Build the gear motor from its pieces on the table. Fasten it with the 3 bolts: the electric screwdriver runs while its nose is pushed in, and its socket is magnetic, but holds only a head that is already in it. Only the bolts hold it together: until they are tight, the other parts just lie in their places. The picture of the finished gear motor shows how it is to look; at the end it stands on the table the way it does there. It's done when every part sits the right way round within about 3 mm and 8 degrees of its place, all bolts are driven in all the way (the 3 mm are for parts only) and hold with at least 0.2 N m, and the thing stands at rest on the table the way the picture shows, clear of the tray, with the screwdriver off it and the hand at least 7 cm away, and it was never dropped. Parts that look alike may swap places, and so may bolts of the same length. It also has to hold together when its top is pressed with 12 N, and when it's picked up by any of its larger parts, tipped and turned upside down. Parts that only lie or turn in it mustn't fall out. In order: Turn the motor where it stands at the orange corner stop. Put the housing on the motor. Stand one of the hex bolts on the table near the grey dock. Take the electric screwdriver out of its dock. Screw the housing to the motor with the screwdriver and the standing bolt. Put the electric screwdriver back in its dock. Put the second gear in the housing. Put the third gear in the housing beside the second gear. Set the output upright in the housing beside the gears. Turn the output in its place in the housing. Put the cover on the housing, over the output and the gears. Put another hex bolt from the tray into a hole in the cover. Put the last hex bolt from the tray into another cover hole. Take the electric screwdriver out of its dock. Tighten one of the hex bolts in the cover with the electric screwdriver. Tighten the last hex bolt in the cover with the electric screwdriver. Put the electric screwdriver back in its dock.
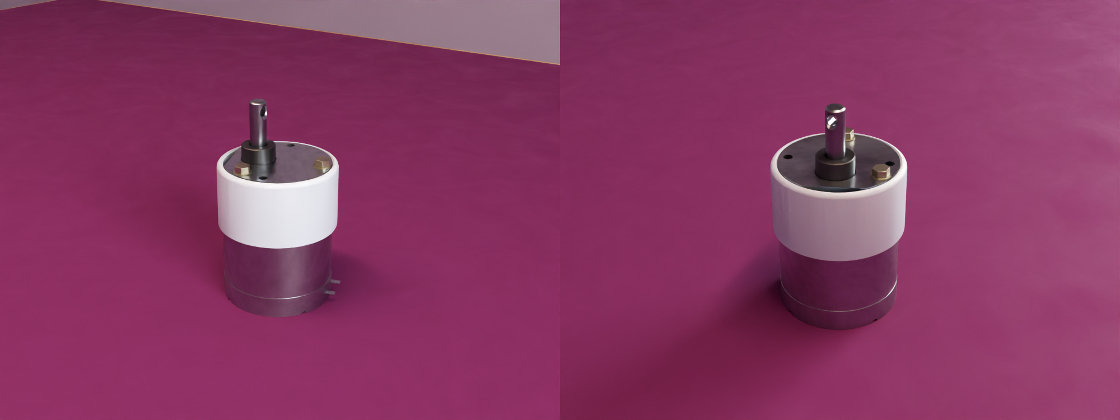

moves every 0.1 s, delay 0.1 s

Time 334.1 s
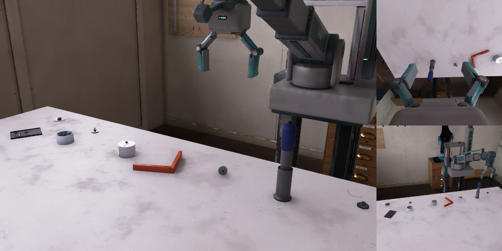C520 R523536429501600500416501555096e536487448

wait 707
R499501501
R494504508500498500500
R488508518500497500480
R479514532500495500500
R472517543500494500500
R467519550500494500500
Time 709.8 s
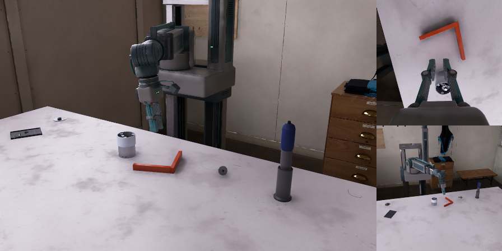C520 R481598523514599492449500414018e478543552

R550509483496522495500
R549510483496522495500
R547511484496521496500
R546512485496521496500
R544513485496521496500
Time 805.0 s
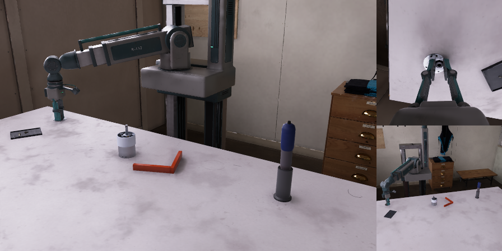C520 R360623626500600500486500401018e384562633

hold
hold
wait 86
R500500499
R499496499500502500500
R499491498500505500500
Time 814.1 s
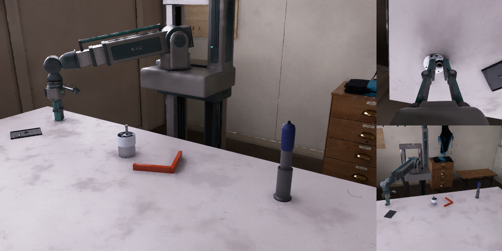C520 R360623626500600500486500401017e384562633

R499487495500510500500
R500485491500515500500
R501485486500520500500
R504486483500522500500
R507487481500523500500
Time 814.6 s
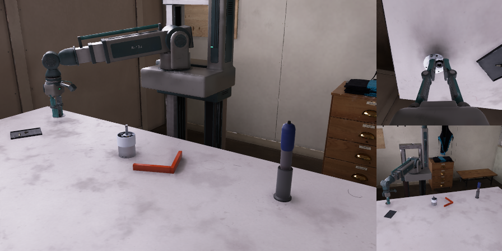C520 R360618622499600500468500405017e384558631

R510486479500523500500
R512485478500523500500
R514485477500523500500
R516486476500523500500
R517486475500523500500
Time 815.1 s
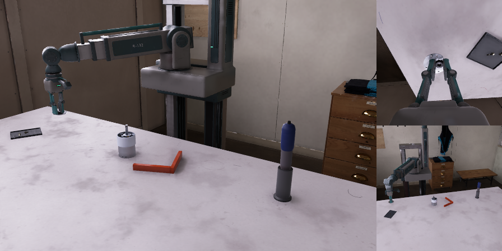C520 R366611612500600501435500424017e389552622

R518486475499523500500
R519487474499523499500
R520488475499523499500
R521488475500523499500
R522489475500523500500
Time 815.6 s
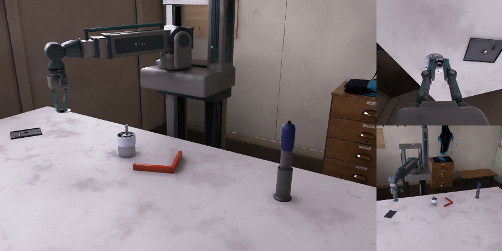C520 R373606603500600500415500448017e395549615

R522489474500523500500
R523489474500523500500
R524489474500523500500
R524490474500523500500
R524491474499523500500
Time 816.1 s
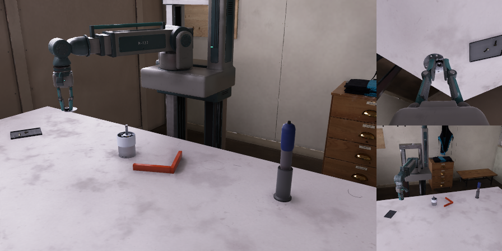C520 R383601592500600501402500479017e403545606

R524491473499523499500
R525491473499523499500
R526491474500523499500
R526491475500523500500
R526491475500523500500
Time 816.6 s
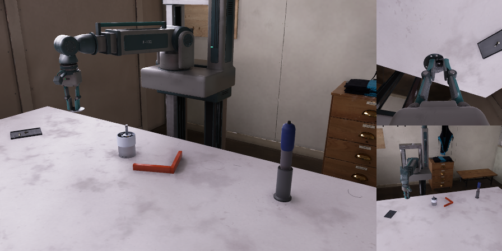C520 R395597580501600501401501517017e414541596

R526491474499523500500
R526492473499523499500
R526492474500523499500
R525492474500523499500
R525493474500523500500
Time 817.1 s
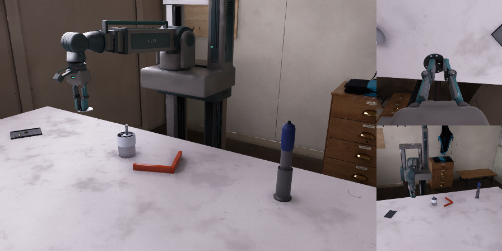C520 R405594570501600500411501546017e421539589

R526494475499523500500
R527494476499523500500
R527495477500523500500
R527495477500523499500
R527495476500523499500
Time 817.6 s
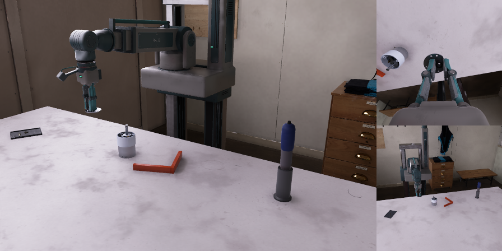C520 R418591558501600500435500576017e431536578

R527495476499523499500
R526496477499523500500
R526497478500524500500
R526497479500523500500
R527497479500523500500
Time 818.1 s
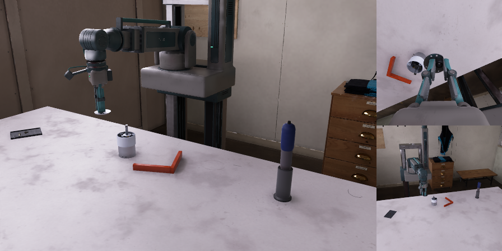C520 R428589549501600500461500592017e439535572

R526498481499523500500
R526500482499523500500
R525501483499523499500
R524501484500523499500
R523502486500523499500
